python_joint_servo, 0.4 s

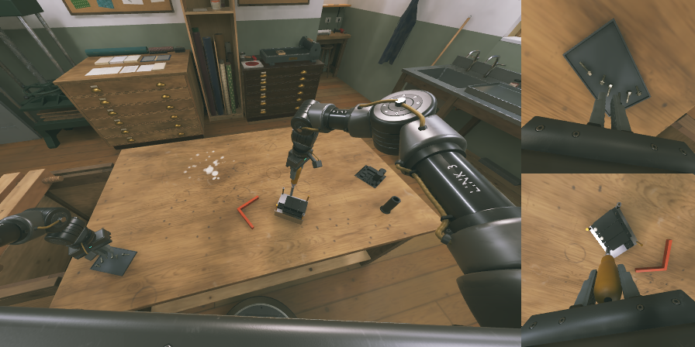R joints 94 6 -120 61 -64 17 101, 633 -133 237, 1 1 -100, -74 67 0, 34. L joints 42 70 -84 67 -48 1 124, 345 653 38, 0 0 -100, -62 79 1, 11. Torso joints 868. Base. Camera 129 3 802, 66 2 -75, 3 -100 0
right.servo_j([1.641, 0.102, -2.101, 1.070, -1.122, 0.302, 1.755])
right.gripper.move(0.034)
left.servo_j([0.732, 1.227, -1.464, 1.168, -0.836, 0.012, 2.168])
left.gripper.move(0.011)
torso.move(0.868)
base.move(0.000, 0.000, 0.000)

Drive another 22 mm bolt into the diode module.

right.servo_j([1.647, 0.107, -2.097, 1.081, -1.126, 0.300, 1.759])
right.gripper.move(0.000)
left.servo_j([0.722, 1.224, -1.464, 1.163, -0.822, 0.014, 2.166])
